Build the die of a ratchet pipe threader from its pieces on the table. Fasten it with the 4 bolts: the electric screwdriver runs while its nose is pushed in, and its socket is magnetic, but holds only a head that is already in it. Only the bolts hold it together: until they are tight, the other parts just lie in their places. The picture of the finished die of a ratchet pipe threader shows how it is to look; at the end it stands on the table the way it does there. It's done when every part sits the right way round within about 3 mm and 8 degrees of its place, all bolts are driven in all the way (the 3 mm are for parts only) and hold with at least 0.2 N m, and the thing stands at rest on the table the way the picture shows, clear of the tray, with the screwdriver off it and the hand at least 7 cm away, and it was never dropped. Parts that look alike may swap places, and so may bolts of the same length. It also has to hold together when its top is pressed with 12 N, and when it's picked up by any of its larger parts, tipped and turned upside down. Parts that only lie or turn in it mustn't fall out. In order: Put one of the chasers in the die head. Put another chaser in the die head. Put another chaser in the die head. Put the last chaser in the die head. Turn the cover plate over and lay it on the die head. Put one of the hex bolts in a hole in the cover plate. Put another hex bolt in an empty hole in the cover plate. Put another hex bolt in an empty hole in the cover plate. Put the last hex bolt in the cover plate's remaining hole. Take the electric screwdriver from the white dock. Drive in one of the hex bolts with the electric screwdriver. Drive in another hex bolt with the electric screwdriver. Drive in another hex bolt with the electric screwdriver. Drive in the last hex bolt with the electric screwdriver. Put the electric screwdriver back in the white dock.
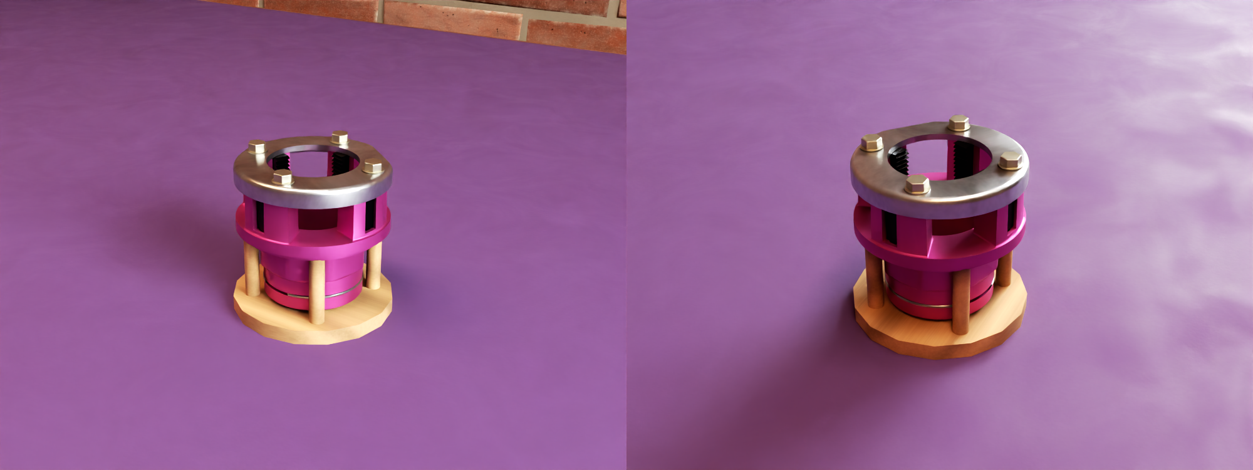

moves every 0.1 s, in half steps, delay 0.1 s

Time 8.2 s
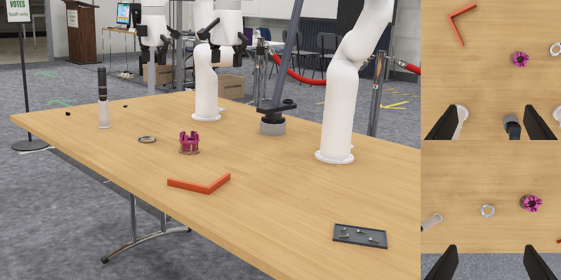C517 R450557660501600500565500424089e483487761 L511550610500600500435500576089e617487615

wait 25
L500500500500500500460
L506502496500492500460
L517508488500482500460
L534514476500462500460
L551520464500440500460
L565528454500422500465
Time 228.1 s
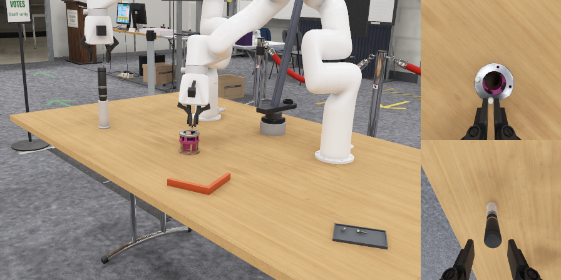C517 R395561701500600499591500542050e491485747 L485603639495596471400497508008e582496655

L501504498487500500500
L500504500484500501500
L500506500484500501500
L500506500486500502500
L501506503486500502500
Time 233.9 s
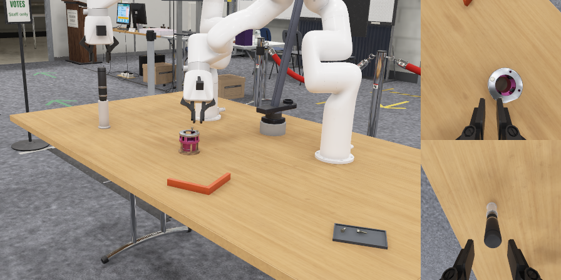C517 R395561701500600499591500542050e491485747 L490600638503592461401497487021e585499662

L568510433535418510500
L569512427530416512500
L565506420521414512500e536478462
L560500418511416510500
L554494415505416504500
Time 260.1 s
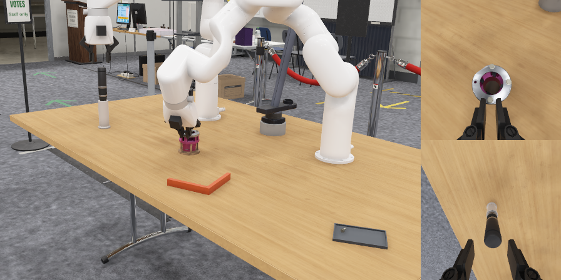C517 R395561701500600499591500542050e491485747 L480607619512579560597504475014e551507633

L498498499
L498490495
L500480487497498501500
L504470473497488501500
L513468460495474502486
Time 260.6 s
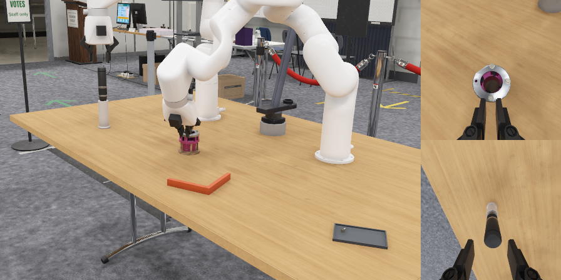C517 R395561701500600499591500542050e491485747 L479604618511580559597504476014e552506633

L528474438488456501500e557452492
L541482429485444499500
L555494418481432498500
L559498415478426494500e595448482
L562502412480424490500
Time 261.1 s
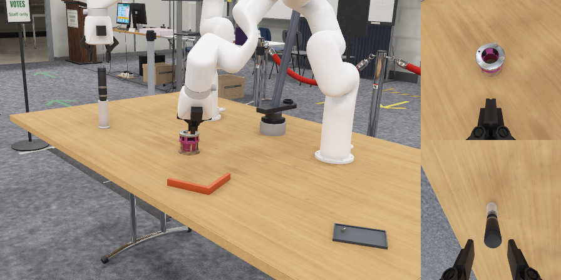C517 R394561701500600499591500542050e491485747 L488598601487586550598504518000e567495631

L562502414480426490500
L563508420484430488500e563482495
L562510419486432487500
L557504419490440488500
R500500500 L561508412492446489500
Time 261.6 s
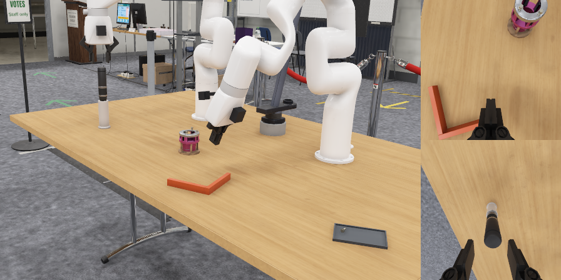C517 R394561701500600499591500542050e491485747 L506600576472594518561503579000e584488632

L563516415494450488500
R500500500 L563516420496454489500
L568516415496454489500e477504487
L565516416498456490500
L564514418498456490500
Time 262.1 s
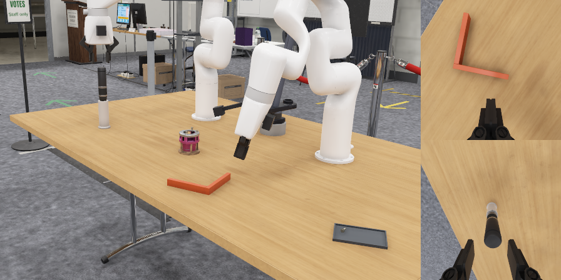C517 R395561701500600499591500542050e491485747 L523603555476597504524502597000e581489630

R500500500 L564514418498456490500e461512479
L562514417498456490500e442522483
L562514417500456491500
L566516419502456492500
L569514418502454492500
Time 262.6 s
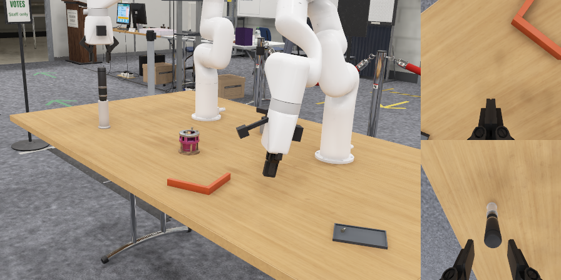C517 R395561701500600499591500542050e491485747 L540607533485599496482501598000e569493623

L569514418503454493500
L565512416503456493500
L568514415504454491500
L562514419506456492500
L563516421505456494500e478548422
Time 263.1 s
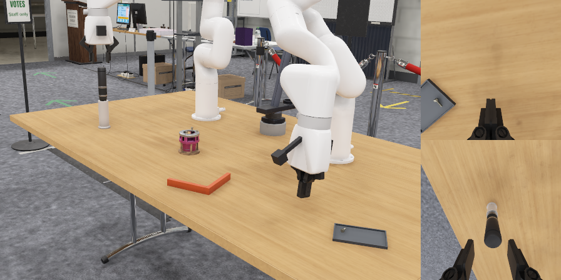C517 R395561701500600499591500542050e491485747 L558611510494600495443501582000e555504608

L559516424504458495500
L553522437504464495500
L541526453504474497500
L524522474501486498500
L511514487500494500500
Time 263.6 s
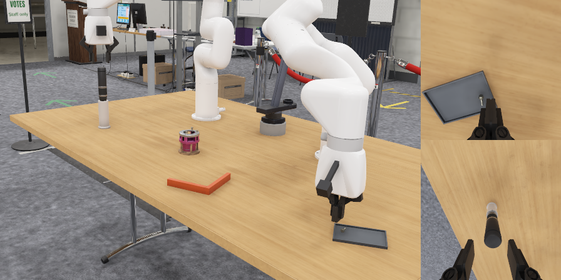C517 R395561701500600499591500542050e491485747 L573617492500600500418500557000e551517589

hold
hold
L500500500498500499500
L500500500
hold
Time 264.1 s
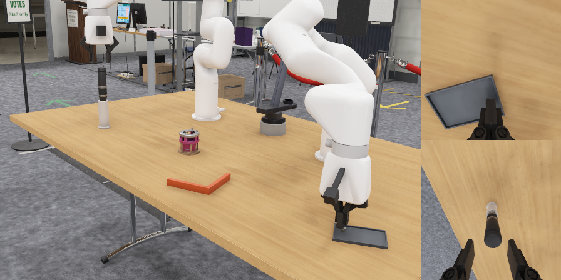C517 R395561701500600499591500542050e491485747 L575619490500600500416500555000e551519587

hold
hold
L502502501502500501500
L502504501
L502504501
L499504502
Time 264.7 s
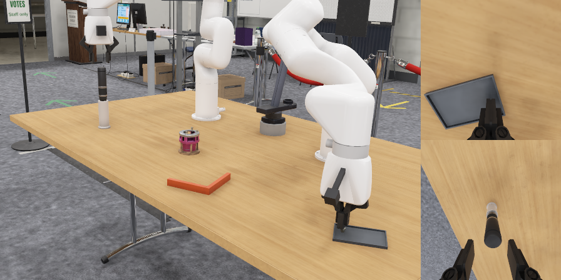C517 R395561701500600499591500542050e491485747 L575620491500600500416500554000e551519587

L502504501
hold
L500502500
L500502500
hold
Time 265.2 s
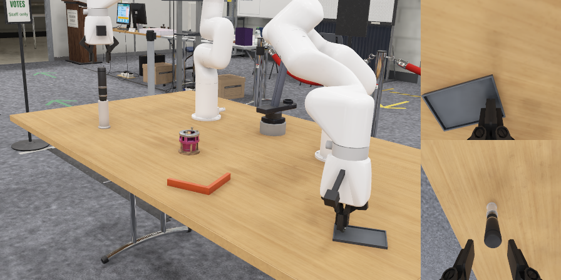C517 R395561701500600499591500542050e491485747 L575620491500600500416500555000e551519587

L502502501
L502504501
hold
L500500500
hold
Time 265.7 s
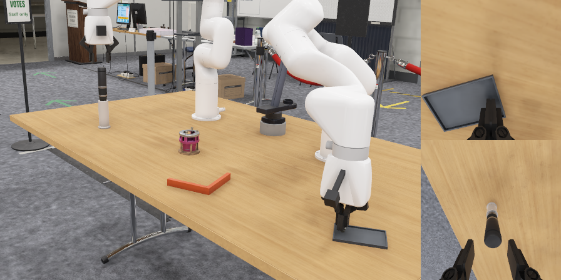C517 R395561701500600499591500542050e491485747 L575620491500600500416500555000e551519587

L500500500
hold
hold
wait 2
L500502500
L502502501
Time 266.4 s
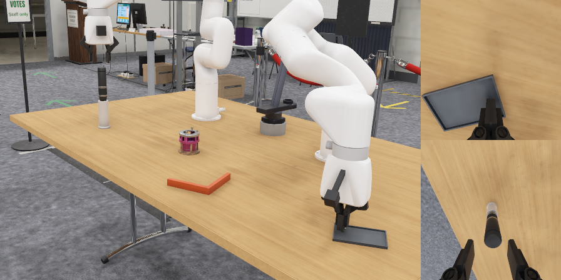C517 R395561701500600499591500542050e491485747 L575620491500600500416500555000e551519587

L503502499
L505502498
L507502495
L510502494
L510502494
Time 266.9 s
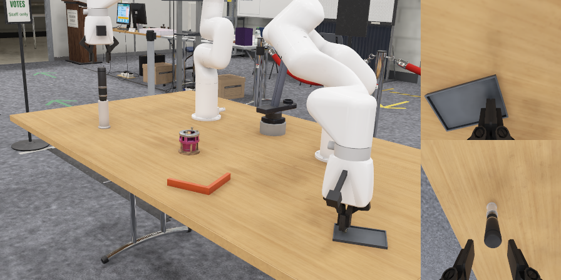C517 R395561701500600499591500542050e491485747 L576620490500600500416500555000e551519586

L510502494
L507502495
L507502495
L507500495
L506496496
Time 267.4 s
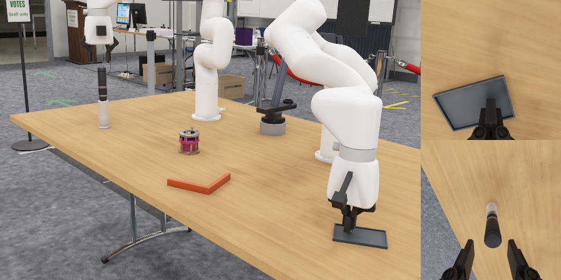C517 R395561701500600499591500542050e491485747 L578620488500600500416500555000e552520584

L505486498
L503470499500500500540
L500456500499500502540
L500458500500500500540
L502464501500500500540
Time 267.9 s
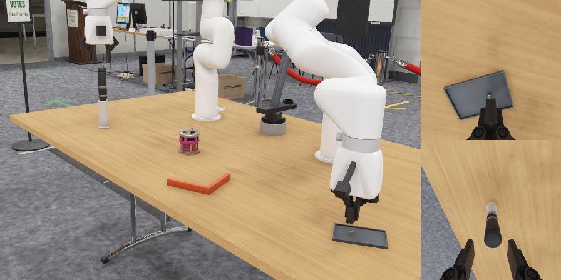C517 R395561701500600499591500542050e491485747 L579614488500600500416500555003e553518585

L498478499500500500540
L500490500500500500540
L500498500500500500535
hold
L500500500
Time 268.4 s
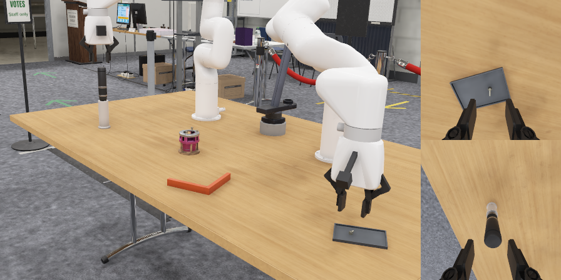C517 R395561701500600499591500542050e491485747 L579609488500600500416500555048e554516587

hold
hold
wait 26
L502504501500498500464
L505510504
L507520508500496500500
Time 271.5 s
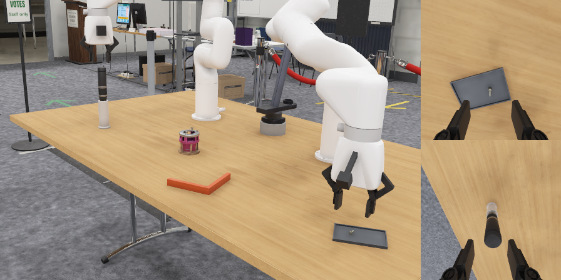C517 R395561701500600499591500542050e491485747 L579610488500600500416500554058e553516587

L506528510
L505528509500500500500
L505526507500502500500
L504514502e504500495
hold
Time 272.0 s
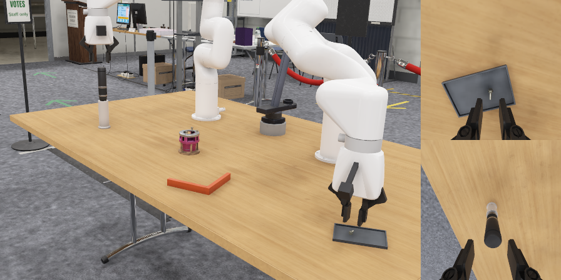C517 R395561701500600499591500542050e491485747 L581617490500600500415500553024e552518586

L501500498
hold
hold
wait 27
L500500500500502500489
L498502499
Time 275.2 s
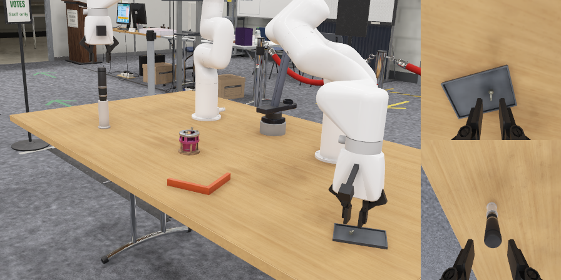C517 R395561701500600499591500542050e491485747 L581617490500600500415500553024e553517586

L496506498501504498500
L497510496
L498510499
L501510498500500500500
L498512499
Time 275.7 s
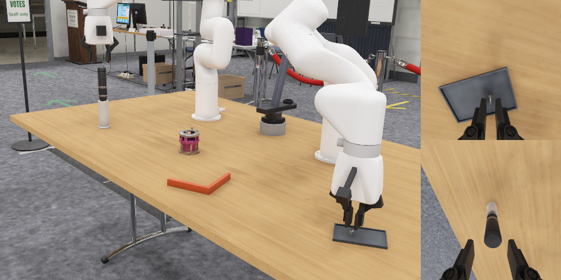C517 R395561701500600499591500542050e491485747 L581619490500600500417500555013e553518585

L500510500
L500508500
L502508501
hold
L500504500
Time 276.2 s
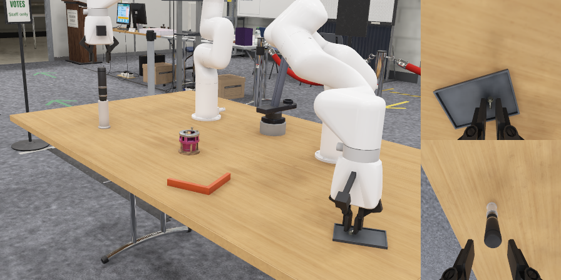C517 R395561701500600499591500542050e491485747 L581621490500600500417500555013e552520584

hold
L500504500
L501502498
L501504498
hold
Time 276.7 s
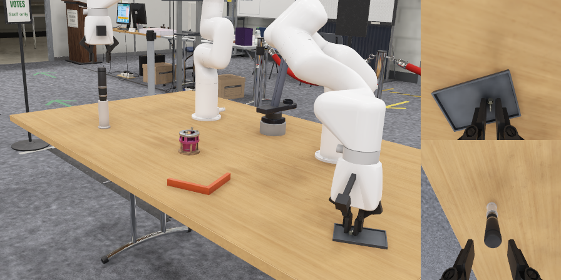C517 R395561701500600499591500542050e491485747 L581622490500600500417500555013e552520584

L498502499
L500504500
hold
L500500500
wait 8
L499500502500500500493
L499500502500500500493
L500500500500500500487
L500498500
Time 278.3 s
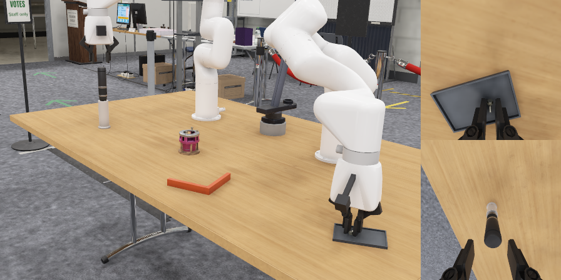C517 R395561701500600499591500542050e491485747 L581622490500600500417500555009e552520584

hold
hold
hold
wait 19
L500498500500502500500
L500490500500506500500
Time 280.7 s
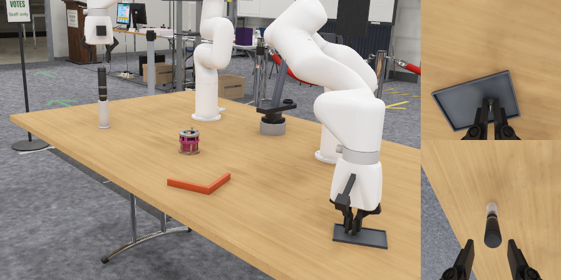C517 R395561701500600499591500542050e491485747 L581622490500600500417500555008e552520584

L503484499500520500500
L504482497500538500500
L506486496500556500500
L504490495500574500500
L507496495500586500500e524480492
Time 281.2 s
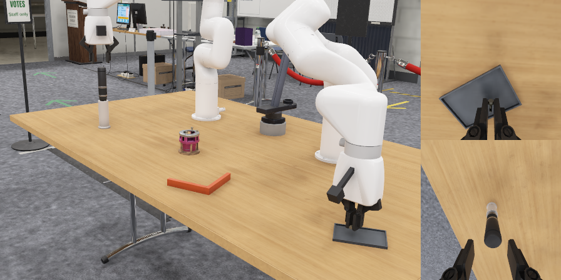C517 R395561701500600499591500542050e491485747 L581619489500600500435500576008e554518585

L508498493500590500500
L510502494500580500500e509498491
L506508496500568500500
L505512498500548500500
L508510497500528500500e496508494
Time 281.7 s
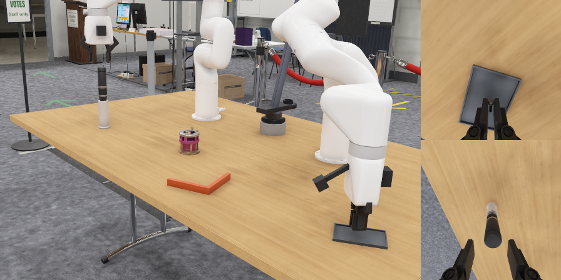C517 R395561701500600499591500542050e491485747 L583619488500600500504500600008e558515582

L501508498500514500500
hold
hold
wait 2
L502502501
hold
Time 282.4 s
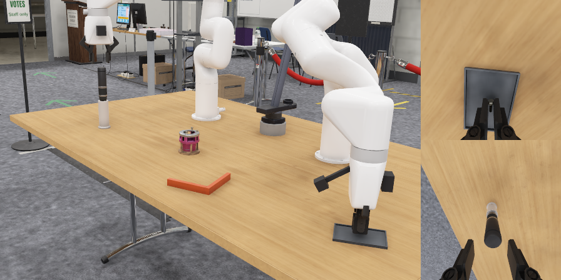C517 R395561701500600499591500542050e491485747 L584620487500600500518500598008e557516582

L500504500
L499504497
L499504497
L500504500
hold
